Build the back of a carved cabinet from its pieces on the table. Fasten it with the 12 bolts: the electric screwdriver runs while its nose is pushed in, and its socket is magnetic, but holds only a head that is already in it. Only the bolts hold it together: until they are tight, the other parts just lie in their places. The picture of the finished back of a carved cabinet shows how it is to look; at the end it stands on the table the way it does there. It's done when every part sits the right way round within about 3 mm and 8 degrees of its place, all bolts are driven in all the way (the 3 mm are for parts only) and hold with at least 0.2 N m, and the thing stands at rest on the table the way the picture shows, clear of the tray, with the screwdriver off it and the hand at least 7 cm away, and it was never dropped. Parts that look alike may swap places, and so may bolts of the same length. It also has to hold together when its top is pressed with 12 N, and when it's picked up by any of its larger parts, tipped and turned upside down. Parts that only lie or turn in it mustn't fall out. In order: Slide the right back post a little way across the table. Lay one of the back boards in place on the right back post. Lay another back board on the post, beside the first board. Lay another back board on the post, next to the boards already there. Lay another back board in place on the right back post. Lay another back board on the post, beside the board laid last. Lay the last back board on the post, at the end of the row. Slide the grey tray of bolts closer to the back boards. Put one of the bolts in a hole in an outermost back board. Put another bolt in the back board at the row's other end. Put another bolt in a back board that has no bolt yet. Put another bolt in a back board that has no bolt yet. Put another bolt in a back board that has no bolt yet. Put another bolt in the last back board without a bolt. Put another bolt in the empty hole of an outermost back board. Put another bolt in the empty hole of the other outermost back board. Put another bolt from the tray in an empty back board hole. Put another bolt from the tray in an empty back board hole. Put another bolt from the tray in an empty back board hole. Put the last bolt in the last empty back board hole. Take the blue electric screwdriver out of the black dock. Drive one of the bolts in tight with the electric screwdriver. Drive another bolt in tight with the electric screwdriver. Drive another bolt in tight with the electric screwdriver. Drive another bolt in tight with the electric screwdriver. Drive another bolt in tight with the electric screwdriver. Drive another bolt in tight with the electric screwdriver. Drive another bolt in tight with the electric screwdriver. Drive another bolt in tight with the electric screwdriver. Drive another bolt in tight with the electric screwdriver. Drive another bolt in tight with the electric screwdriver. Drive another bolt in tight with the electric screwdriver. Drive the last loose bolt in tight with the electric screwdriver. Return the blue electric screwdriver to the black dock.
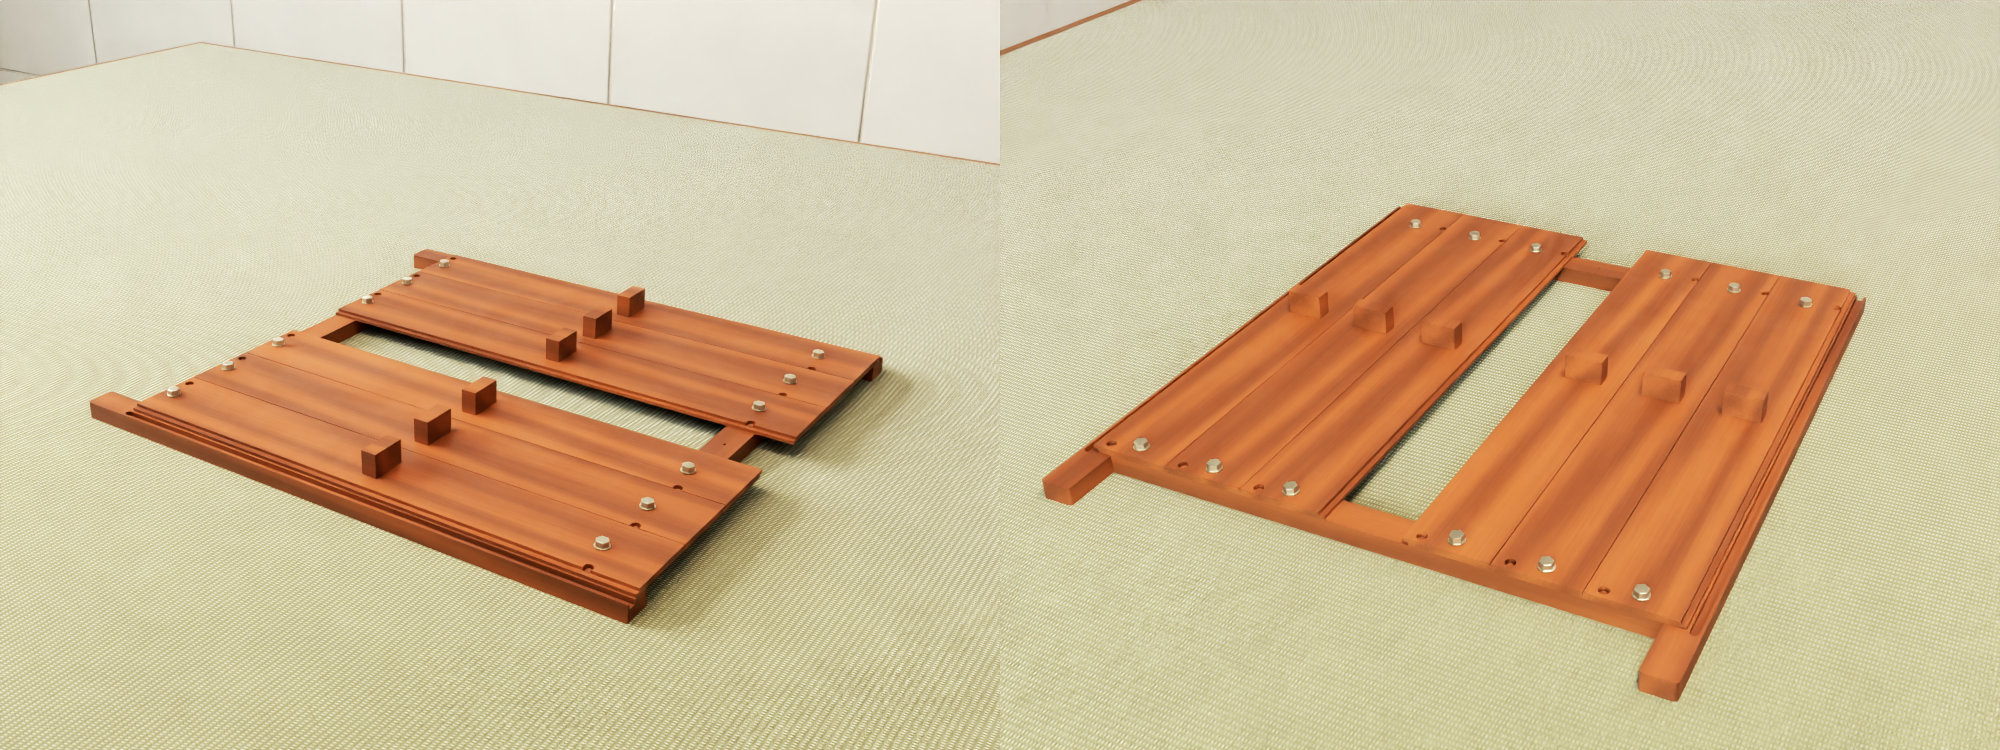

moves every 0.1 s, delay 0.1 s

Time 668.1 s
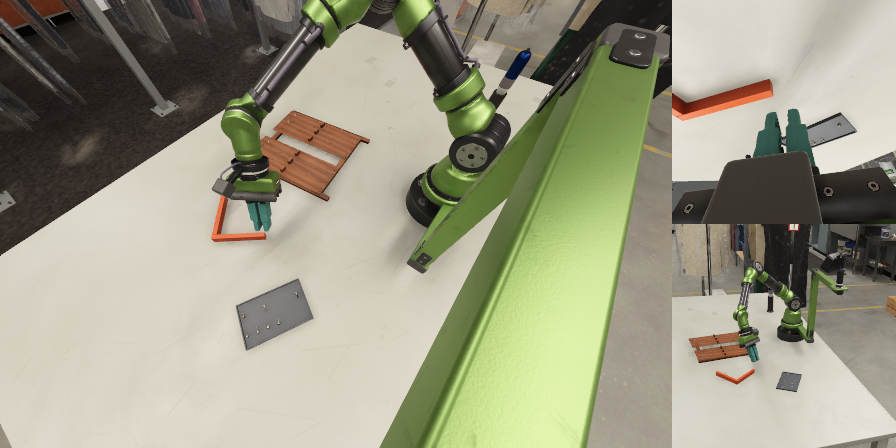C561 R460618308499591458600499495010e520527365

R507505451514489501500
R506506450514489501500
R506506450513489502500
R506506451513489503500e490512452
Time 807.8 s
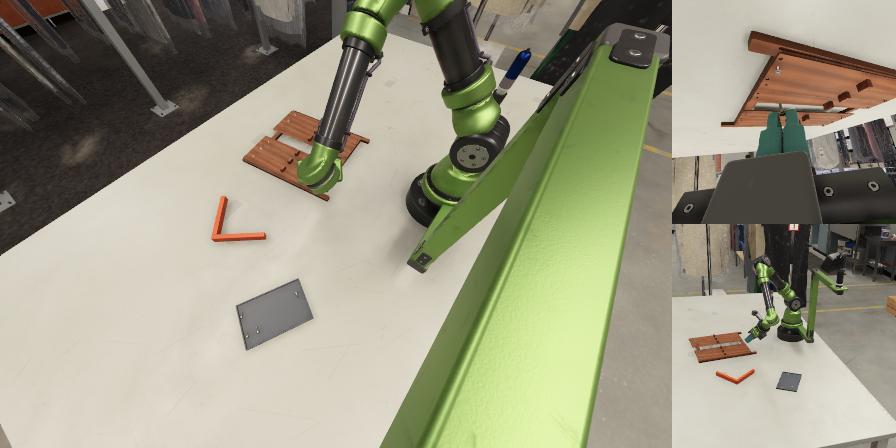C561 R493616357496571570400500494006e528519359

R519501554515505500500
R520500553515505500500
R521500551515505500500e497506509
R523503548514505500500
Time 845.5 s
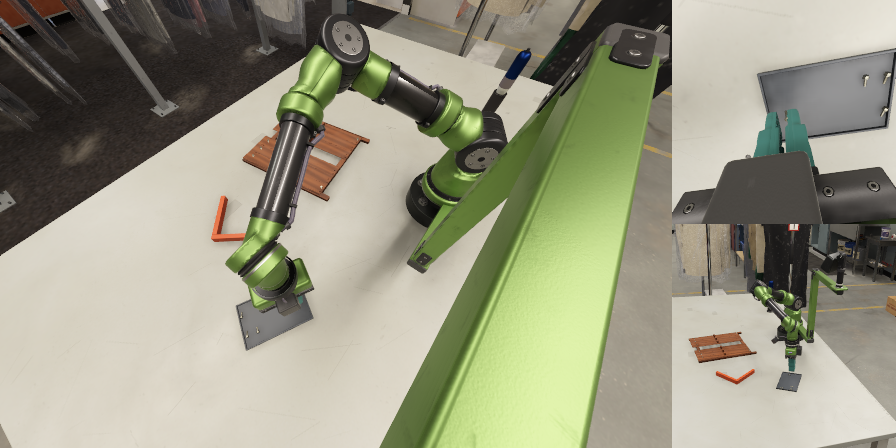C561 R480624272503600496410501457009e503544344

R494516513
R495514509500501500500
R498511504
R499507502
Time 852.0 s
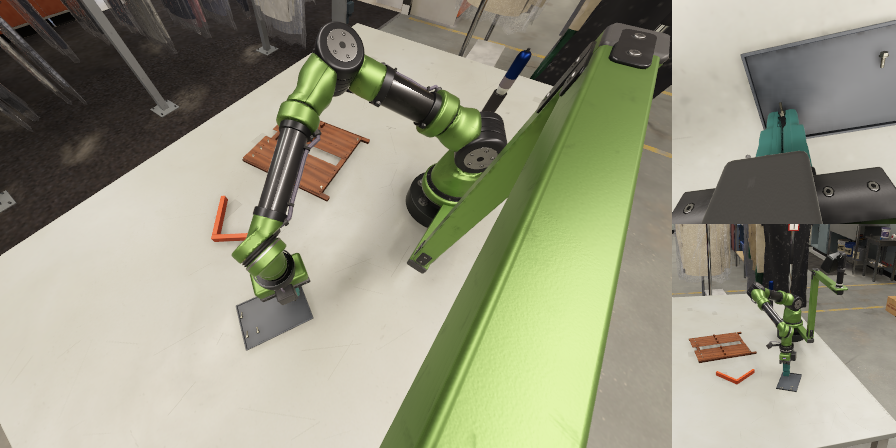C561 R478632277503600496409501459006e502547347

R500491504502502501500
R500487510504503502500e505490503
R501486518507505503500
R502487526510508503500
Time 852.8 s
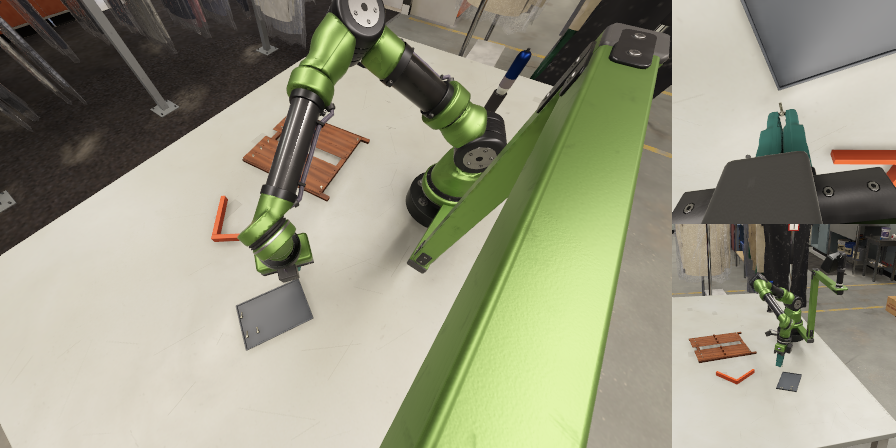C561 R479623291497599515403501474006e508536349

R504492536515511502500
R505492536515511502500
R506493536515511501500
R505494537515511500500
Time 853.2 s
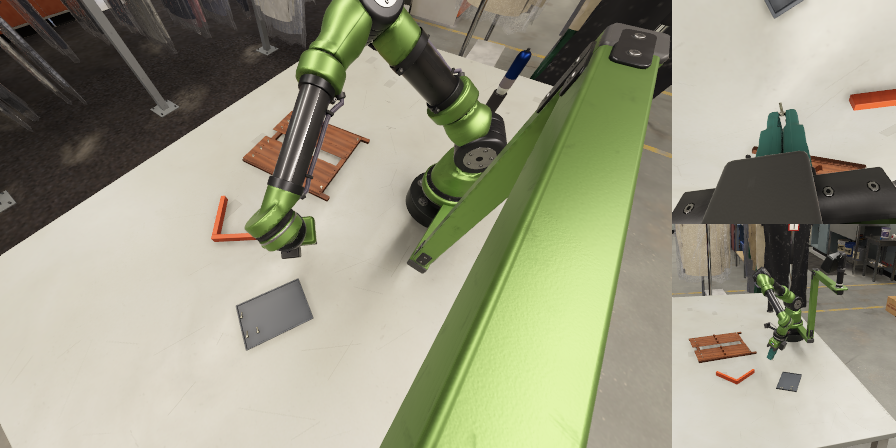C561 R480619307497593537400501491006e513529347

R505496537515511500500
R506496536515511500500e501498496
R507497536515511499500
R506497535515511498500
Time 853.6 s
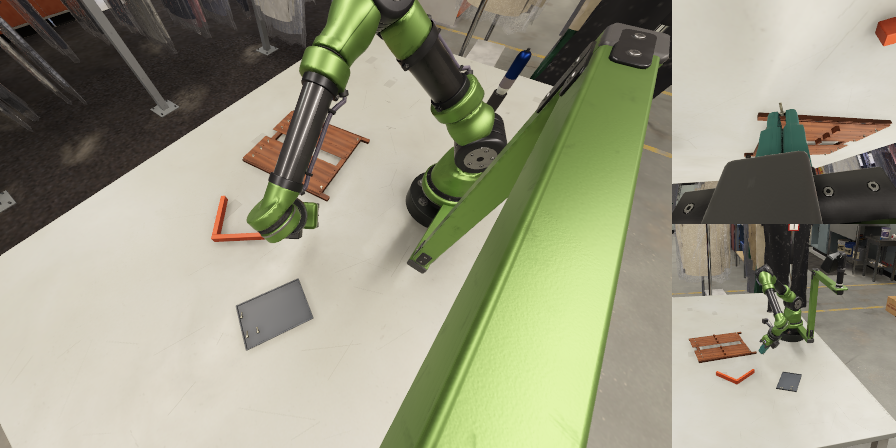C561 R483617323504583556400500507006e515527345

R506498535515511497500
R506499536515511497500
R506500535515511497500
R506500534515511496500e491510498
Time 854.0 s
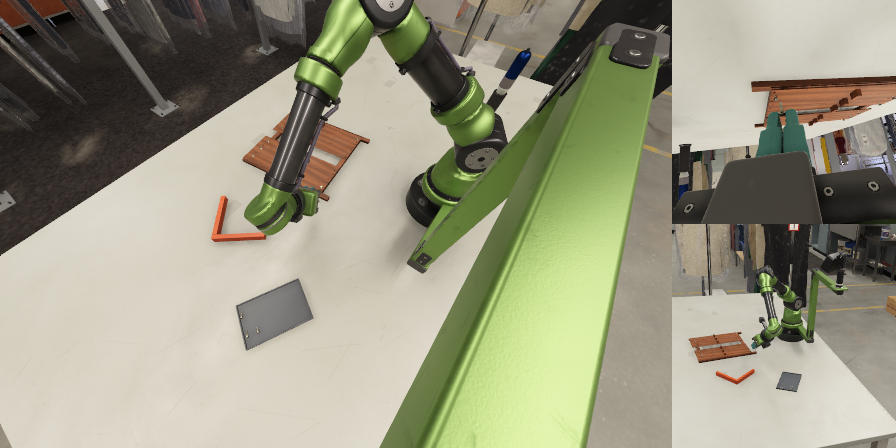C561 R486616338518568571403501524006e514528343

R507501533514511495500
R507502533514511495500
R507503532514510494500
R506504531512510494500
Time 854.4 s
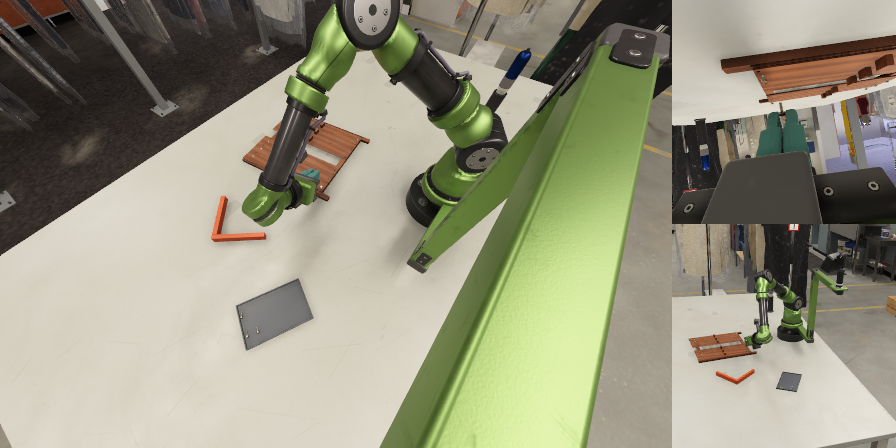C561 R488616352534551579408500540006e510532342

R505507525510508495500
R504510518507506496500
R502510510504503498500
R501508504
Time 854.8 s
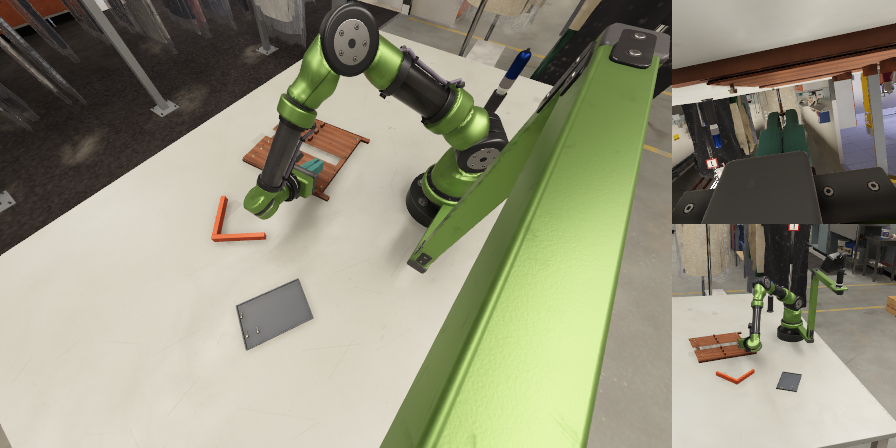C561 R491619363548535581414500551006e506539342

hold
R500502500
hold
hold
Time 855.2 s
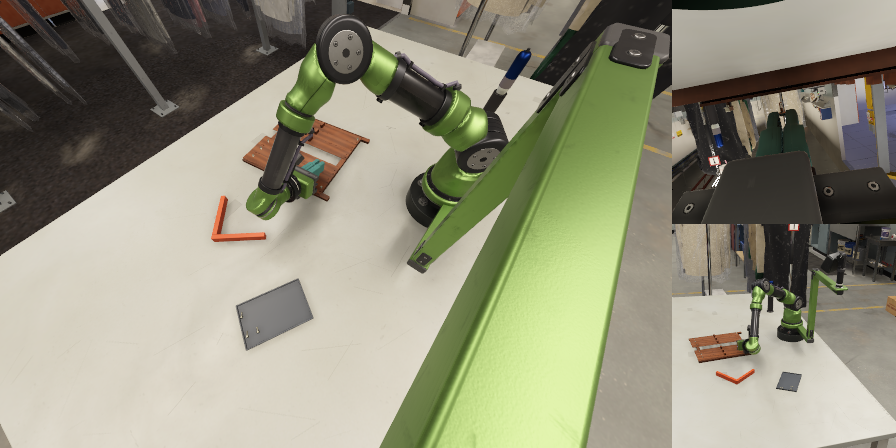C561 R491621364548534581414500551006e504541342

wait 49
R501500499
R502500498
R503501497
R504501497
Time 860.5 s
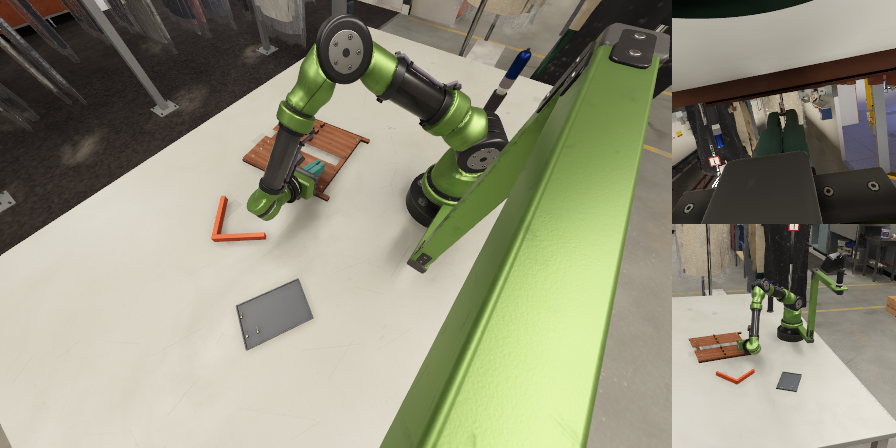C561 R491621363548534581414500551006e505541342

R505501496e499501503
R505501496
R505502497
R505502497
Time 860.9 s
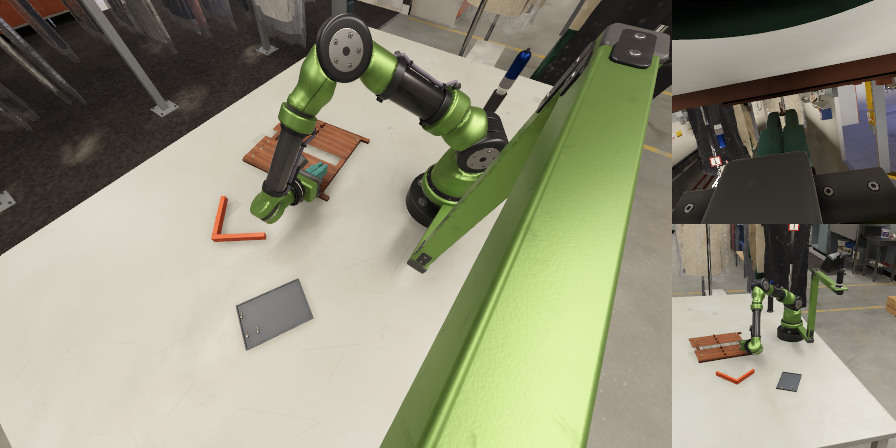C561 R493622362548534581414500551006e504541343

R506501496
R506501496
R505501496
R505501496
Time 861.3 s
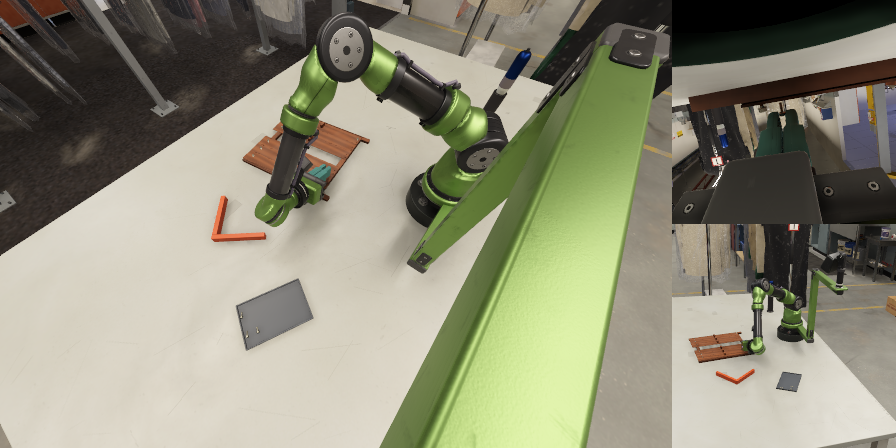C561 R496623360548534581414500551006e505541342

R504502497
R503502498
R502502499
R501503499
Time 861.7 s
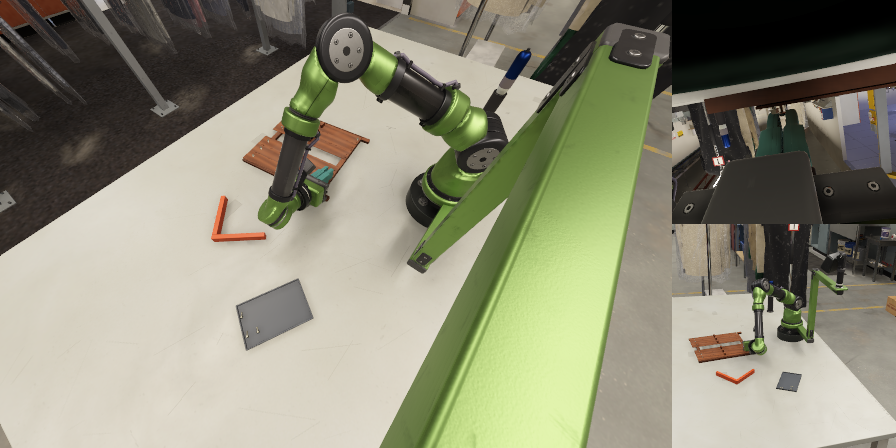C561 R497623359548534581414500551006e504541342

R500503500
hold
R500502500
R500502500
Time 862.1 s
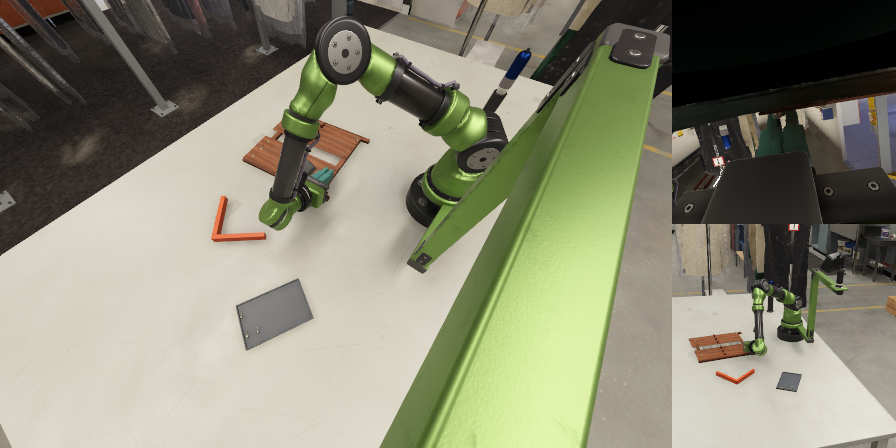C561 R497624359548534581414500551006e504542342

R500502500
R500502500
hold
hold
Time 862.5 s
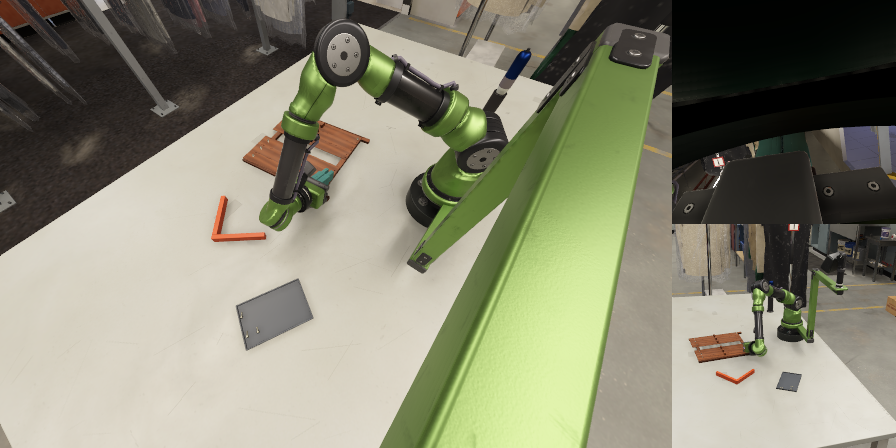C561 R497625359548534581414500551006e504542342

hold
hold
hold
hold
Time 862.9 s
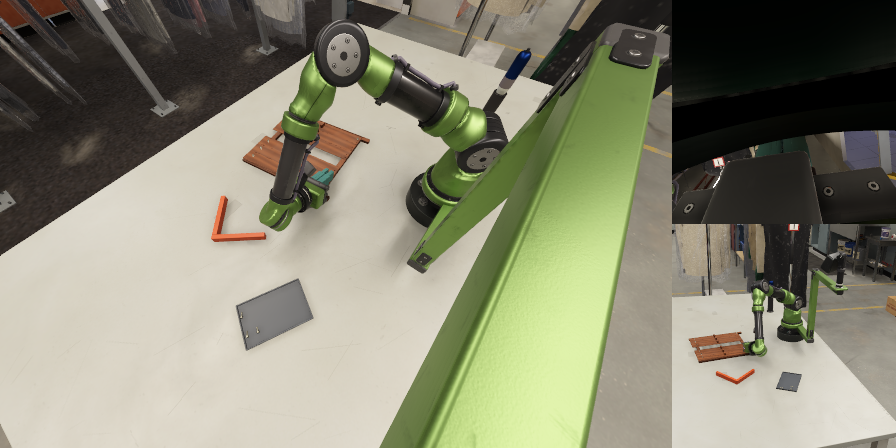C561 R497625359548534581414500551006e504542342

hold
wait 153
R500500500500500500514
R500500500500500500504
R500499500
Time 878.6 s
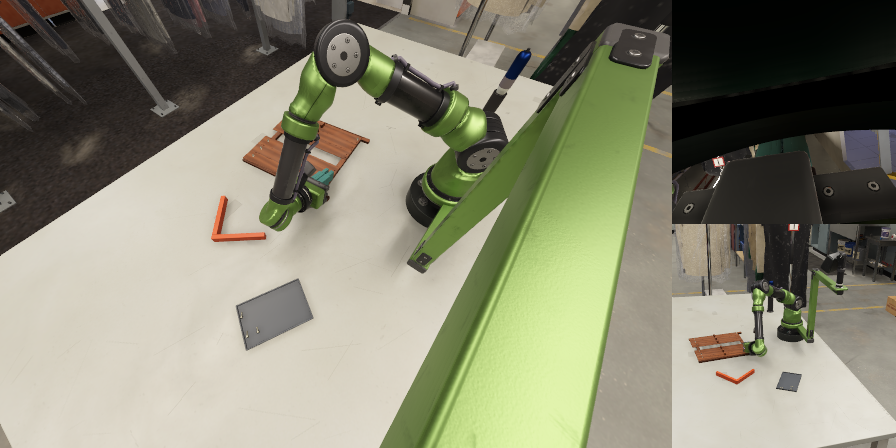C561 R497625359548534581414500551006e504542342

R500496500
R500492498500501500500
R499488494498504501500
R497486489497507502500
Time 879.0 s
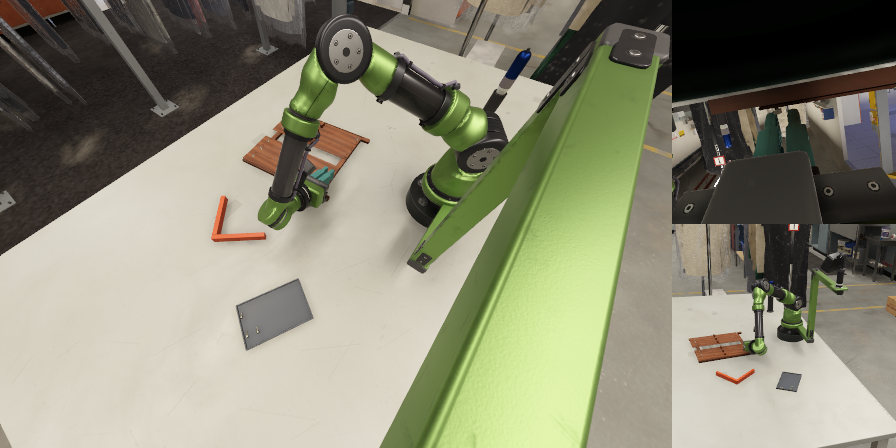C561 R497623358549534580415500553010e504541342

R496488482495510503500
R494492477494513505500
R493495474493516506500e500501505
R493496472493516506500
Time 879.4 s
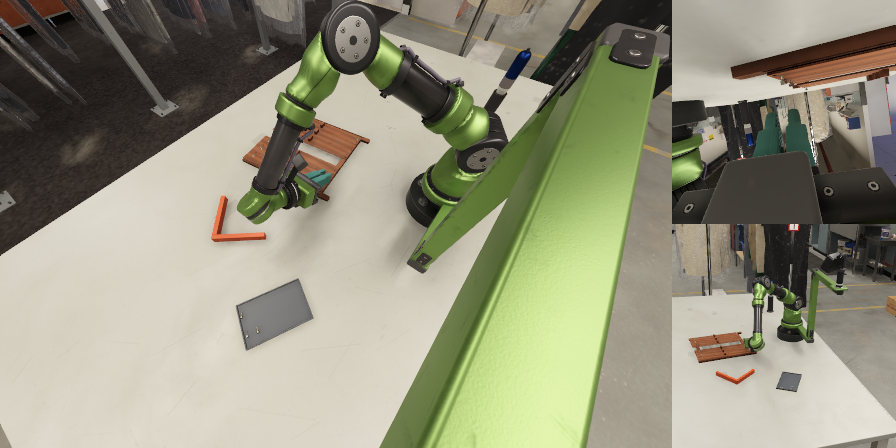C561 R495618350559544568425499566010e506538342

R493497471494516506500
R492498471494516507500
R492498471494517508500
R491498471495517508500e499504509
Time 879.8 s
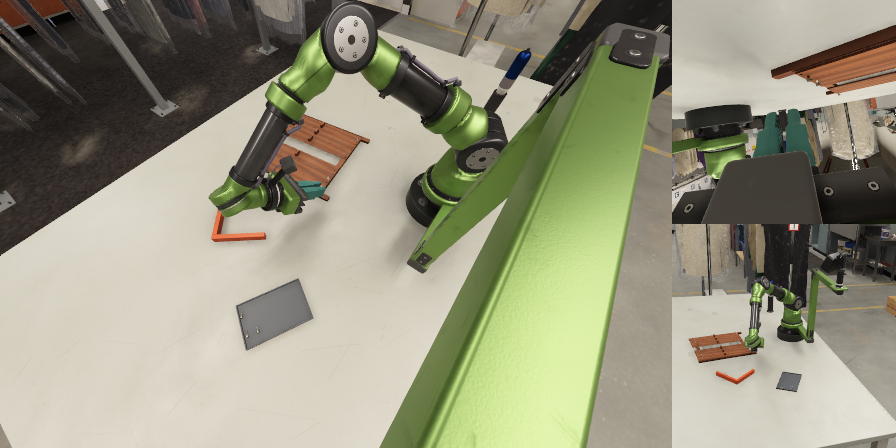C561 R492617338568556548442500582010e506539343

R491498471495516508500
R491498472496516509500
R491499472496517509500
R490499471497517509500
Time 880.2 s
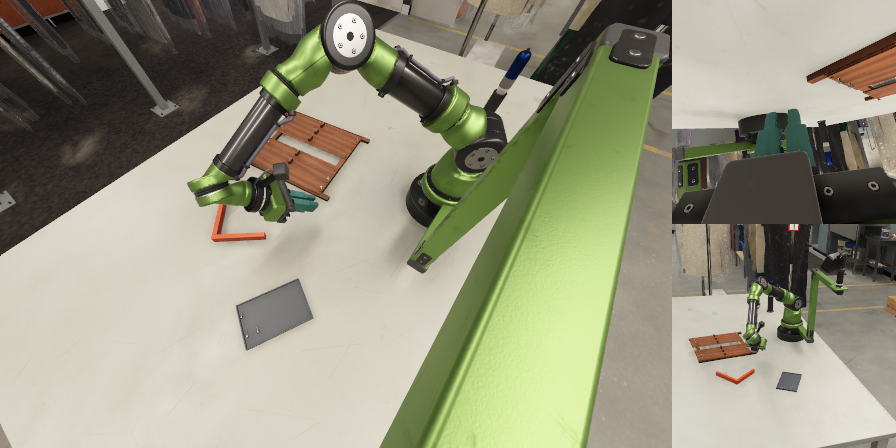C561 R488616325569567527464500593010e505540346

R490499471497516509500
R490500471498516510500
R489501472498517510500e500501506
R489501471499517510500
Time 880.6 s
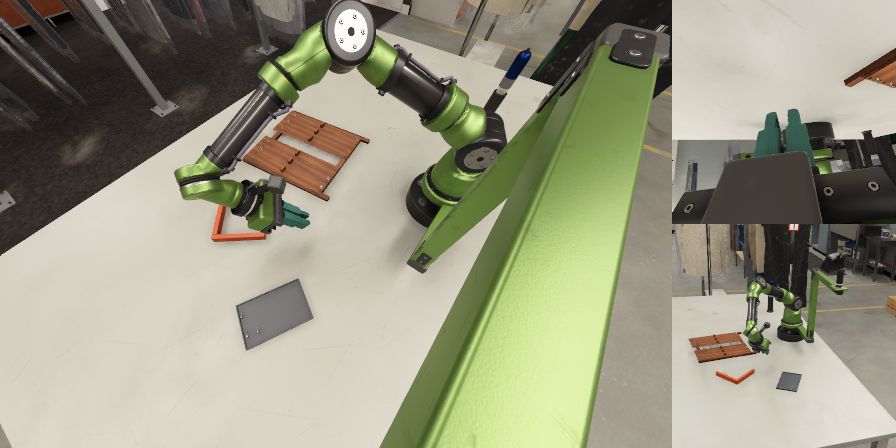C561 R484616313564576509487500599010e505540348

R489501472500516509500
R489501472500516509500
R489501472500517510500
R489501473501517510500e502497500
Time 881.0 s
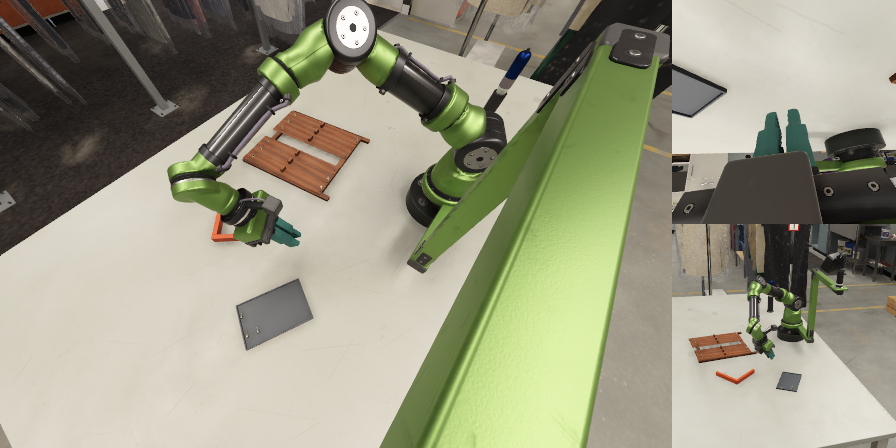C561 R479617301553584494511500599010e506540348

R488501474502516510500
R488502474502516509500
R488503473503517509500
R488504474504517509500
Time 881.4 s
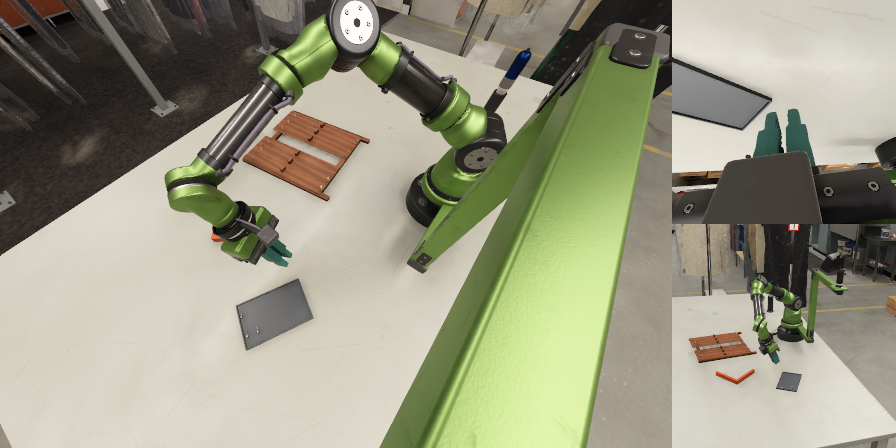C561 R474617289539591486535499594010e506539347

R487504475504516509500
R487504475504516509500
R488504475505517508500
R489504475506517508500
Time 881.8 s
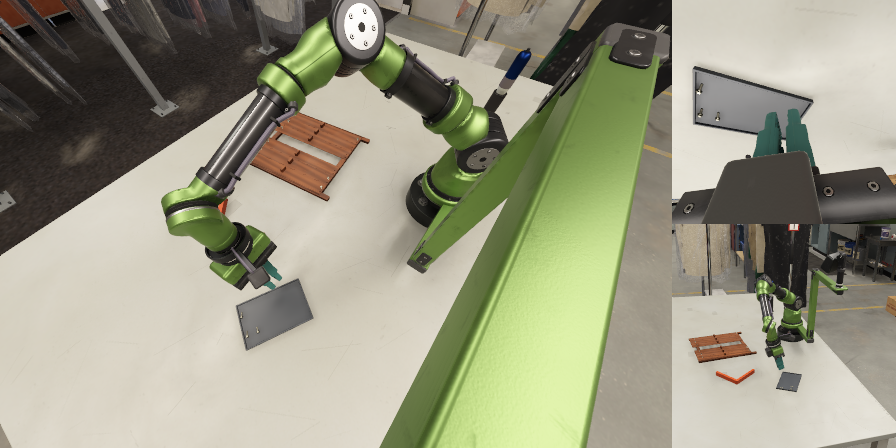C561 R469619278523596485556499583010e507537340

R488504476506516508500e500501478
R488504477506516507500
R489505477507517506500
R490504477507516506500
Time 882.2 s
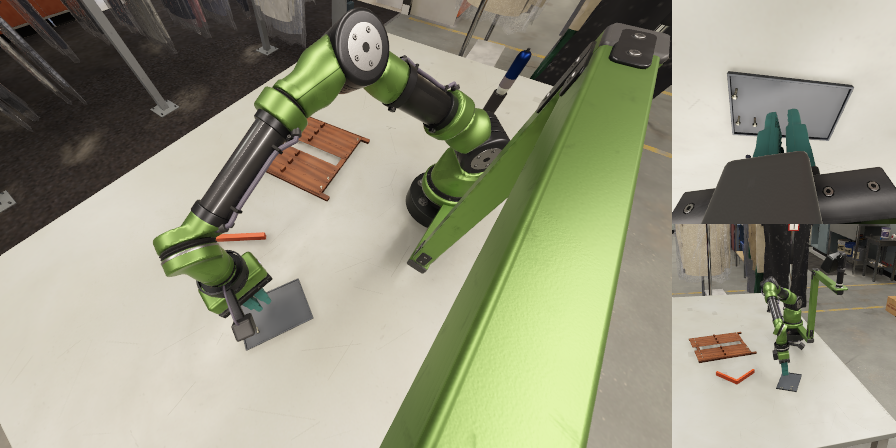C561 R464621268510599491575499566010e507537330

R491504479506514506500
R492503483505512504500
R494502489504508503500
R497502494503504502500
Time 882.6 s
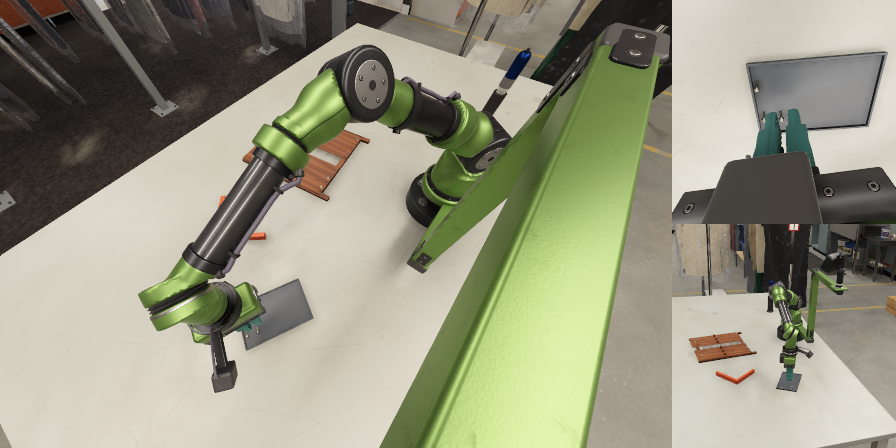C561 R460623260502600499587499550010e508540318

R499501497
hold
hold
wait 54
R501503498500501500500
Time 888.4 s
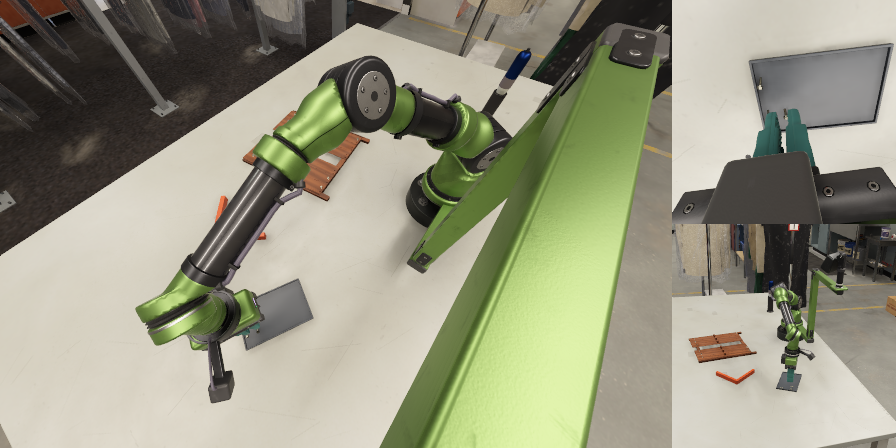C561 R460623259500600501587499549010e508541315

R502508497
R503514495500501500500
R503516494
R503515495
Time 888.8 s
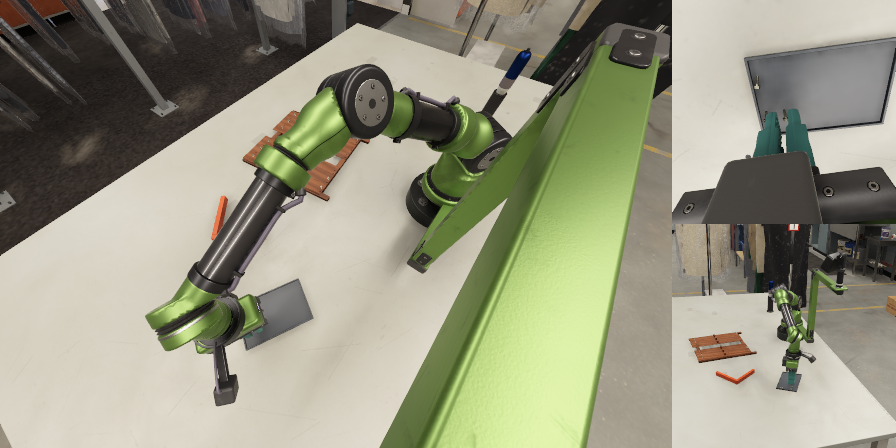C561 R461627257501600501588499547010e507543314

R501511497500501500500
R501508499
hold
R500501500
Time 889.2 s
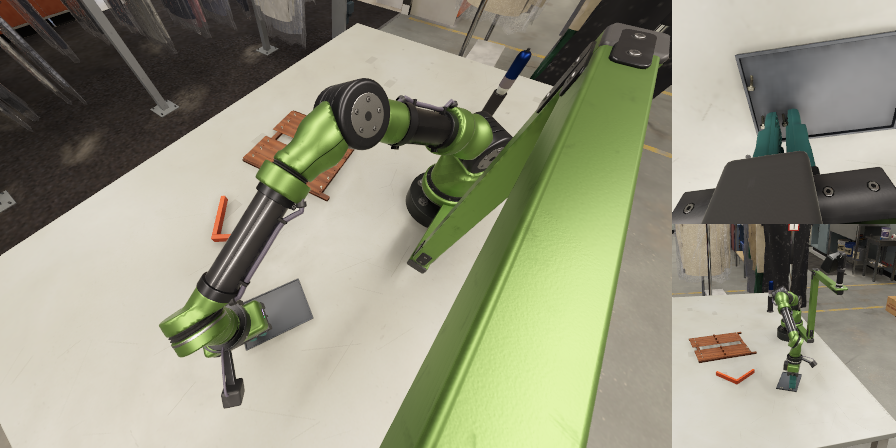C561 R462632256501600501589499547010e507546312

R500500500499500500490
hold
R500500500500500500500
hold
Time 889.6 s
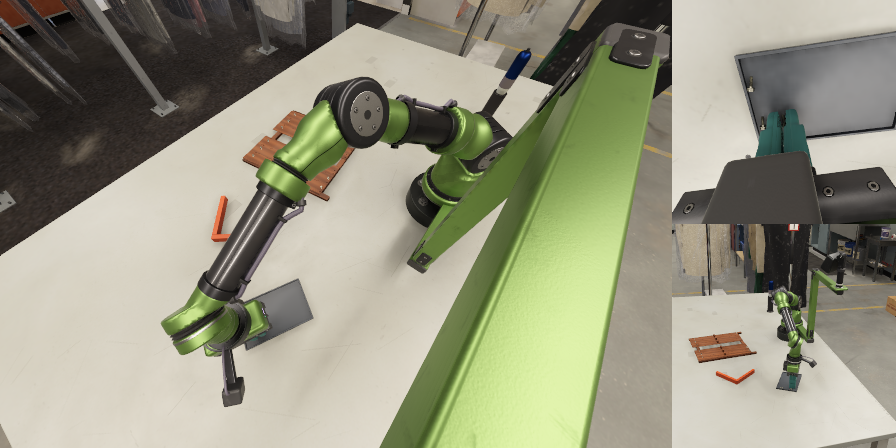C561 R462632256501600500589499547006e507545312

hold
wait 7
R500498500
R499495501
R498494503500499500500
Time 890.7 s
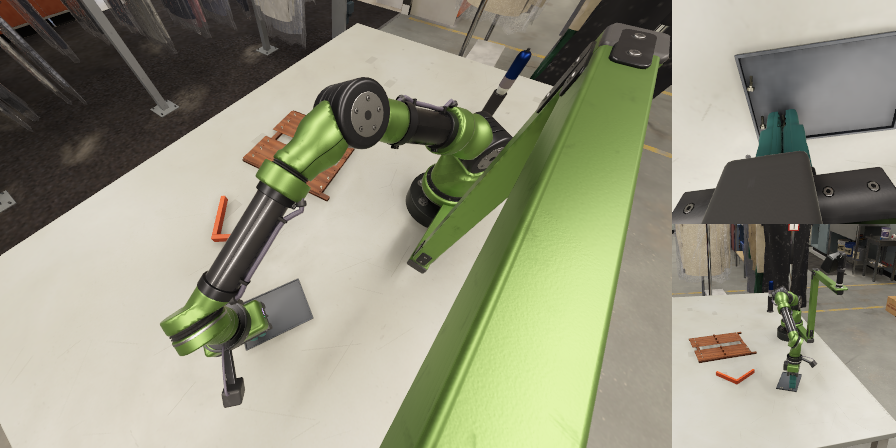C561 R462631256501600500589499547006e507545312

R496495506
R497500506500499500500
R498505504500499500500
R499506502
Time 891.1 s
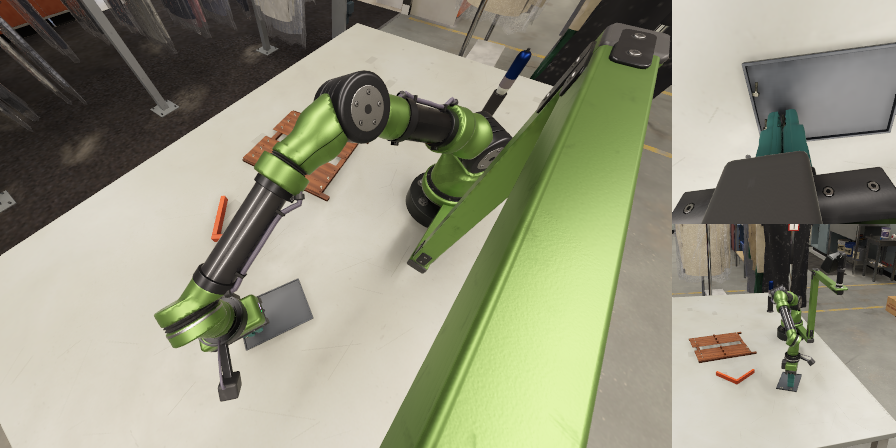C561 R460630258501600500588499548006e507544314

R499505501
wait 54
R500500500500500500514
R500500500500500500504
hold
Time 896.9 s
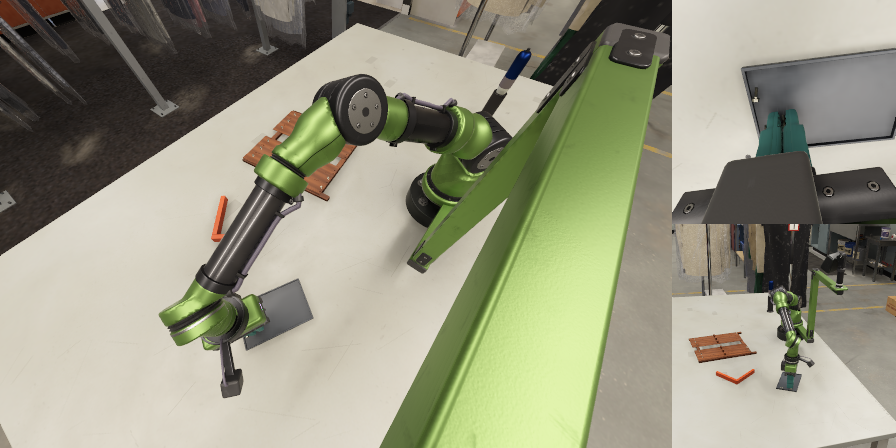C561 R460632259501600500588499548006e506545314

R500498500
R500496500
R499491500
R498487502501500500500
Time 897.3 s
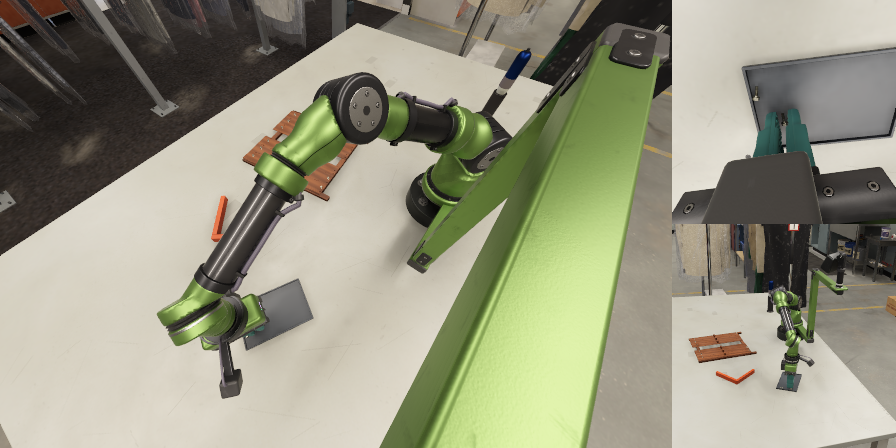C561 R460631259501600500588499548010e506545314

R497485504502500501500
R497486506503500502500
R497489506e501496502
R497493505502500501500
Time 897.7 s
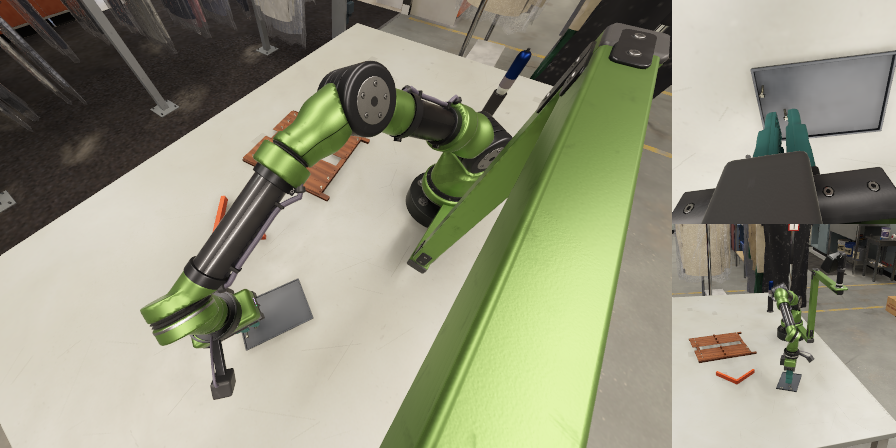C561 R459625260499600503588499548010e508542314

R498496504
hold
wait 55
R500501499
R501503497
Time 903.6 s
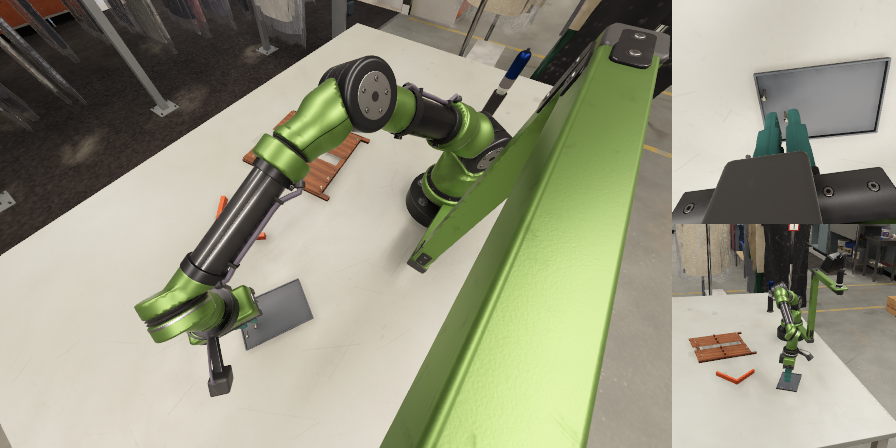C561 R458623262498600504588499548010e508541314

R503506494
R506510490
R508515487
R507516489
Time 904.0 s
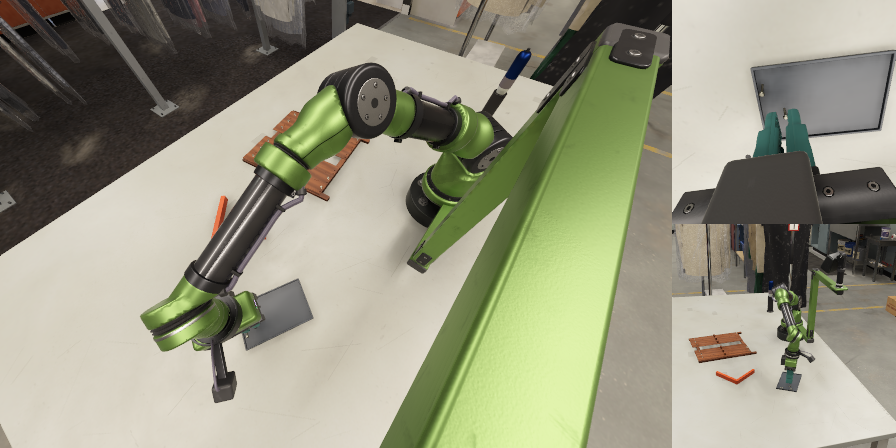C561 R460626259498600504588499548010e508543313

R503513494
R501508497
R500505499
hold
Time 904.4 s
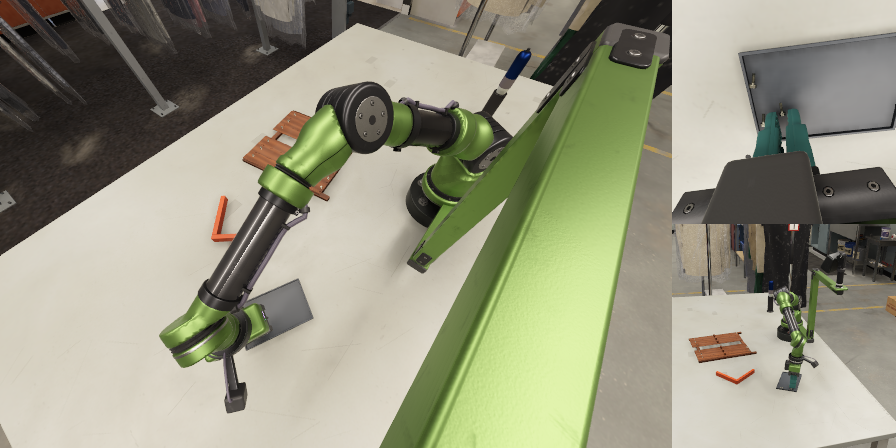C561 R462631256498600505588499548010e507545310

R500501500
R500500500500500500490
hold
hold
hold
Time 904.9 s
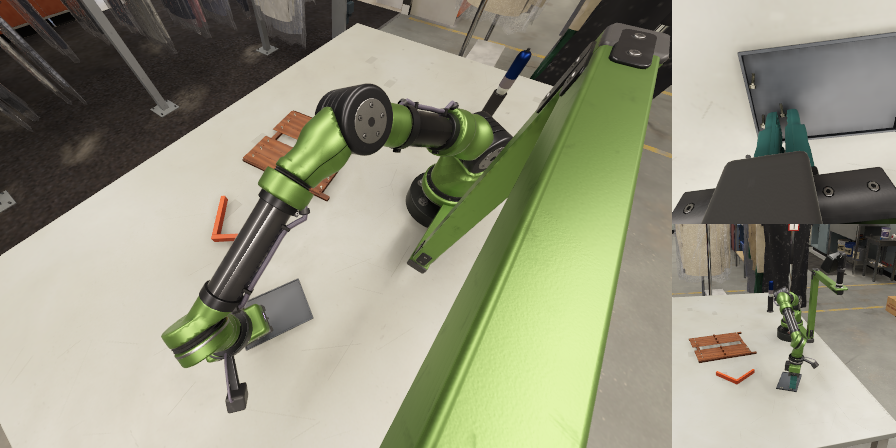C561 R461632256498600505588499548007e507546310

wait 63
R500499500
R500496500
R501492503
R504489509
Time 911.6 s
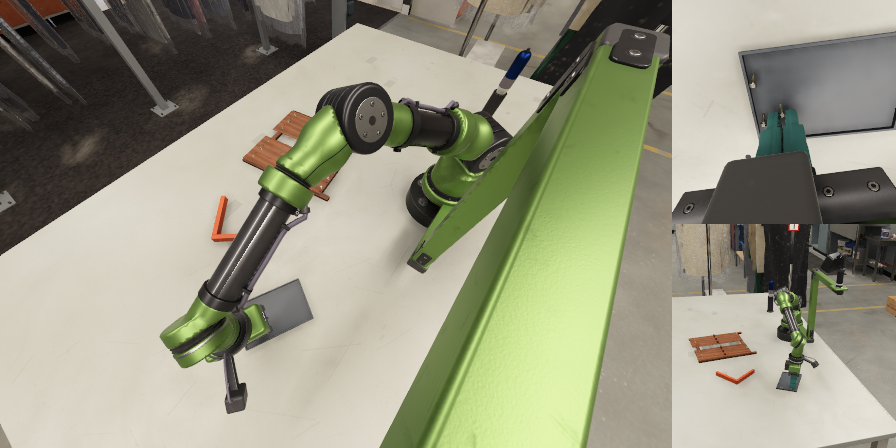C561 R462630256498600505588499548006e508545310

R508487518
R513487529
R518489537e509471533
R521491544
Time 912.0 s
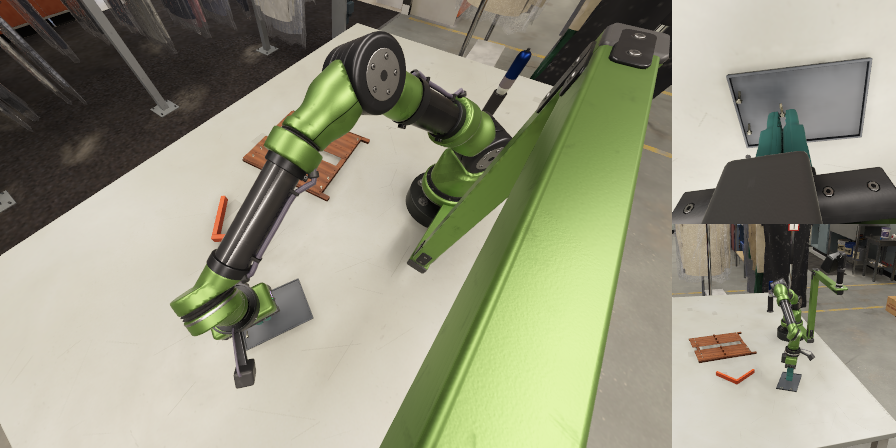C561 R466625265498600504588500548006e510537317

R522493547
R521493548500501499500
R521493547498502498500
R521493547496504497500e521479537
